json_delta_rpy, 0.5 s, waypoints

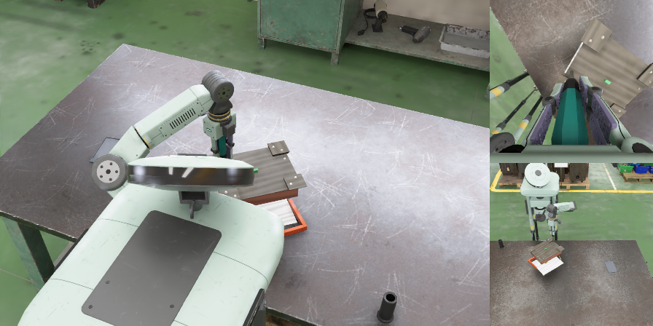R 571 141 319, -1 0 -100, 93 -36 -1, 27. Base. Camera -529 -409 1448, 67 29 -69, 39 -92 -1

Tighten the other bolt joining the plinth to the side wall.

{"arm": {"position": {"x": -0.5, "y": -0.5, "z": -1.4}, "rotation": {"roll": -0.1, "pitch": 0.5, "yaw": -3.0}, "grip": 0.00}, "base": {"forward": -0.1, "left": 0.0, "turn_left": 0.0}}
